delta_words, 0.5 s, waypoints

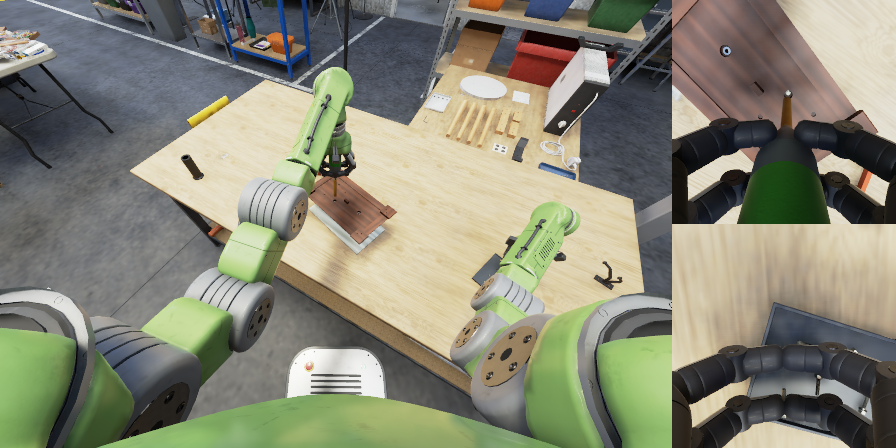R 594 753 321, 12 99 -8, -54 0 -84, 0, tips 18 -6 130, 18 6 129, -18 7 130, -18 -7 130. L -2 526 533, 2 100 1, -100 2 -3, 9, tips 19 13 129, 18 -12 130, -18 -10 130, -18 12 130. Base. Camera 778, 0 84 54, 100 0 0

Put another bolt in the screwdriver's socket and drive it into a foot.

R left 17 up 4 away 6 tipaway 2 tipleft 3t500502499i500495497m500494496r500506497 L right 16 up 7 near 9 tipaway 0 close 9t500487490i500524482m500522482r500477483 B500500500
